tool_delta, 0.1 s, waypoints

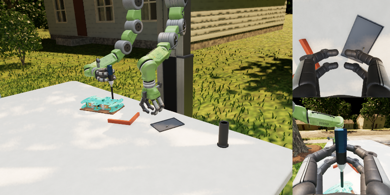R -225 336 1356, 63 -2 -78, -78 -1 -63, 21, tips 18 -18 145, 18 19 144, -18 18 145, -18 -18 144. L 8 486 1144, 6 99 11, 74 3 -67, 13, tips 18 15 131, 18 -14 130, -18 -14 131, -18 15 131. Base. Camera 550, -2 33 94, 100 5 0

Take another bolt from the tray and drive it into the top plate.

R488498507501500500486t500523489i499465481m499464480r499536479 L503555507501501475499t500500500i500500500m500500500r500500500 B500500500
